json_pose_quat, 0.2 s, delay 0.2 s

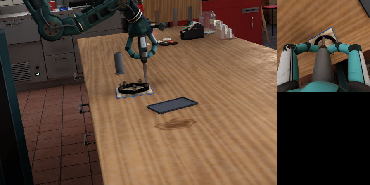R 432 261 887, 2 0 -100, -56 -83 -1, 25, tips 0 -23 135, 17 10 136, -17 10 135. Base. Camera 995 -1219 1194, -36 89 -27, 93 35 -11
{"arm": {"position": [0.432, 0.261, 0.887], "rotation": [0.002, -0.957, 0.291, -0.009], "gripper": 0.025, "thumb": [0.000, -0.023, 0.135], "index": [0.017, 0.010, 0.136], "middle": [-0.017, 0.010, 0.135]}, "base": [0.000, 0.000, 0.000]}

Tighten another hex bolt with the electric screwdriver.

{"arm": {"position": [0.432, 0.260, 0.880], "rotation": [0.002, -0.956, 0.292, -0.008], "gripper": 0.010, "thumb": [0.000, -0.009, 0.125], "index": [-0.005, 0.001, 0.119], "middle": [0.004, 0.007, 0.123]}}
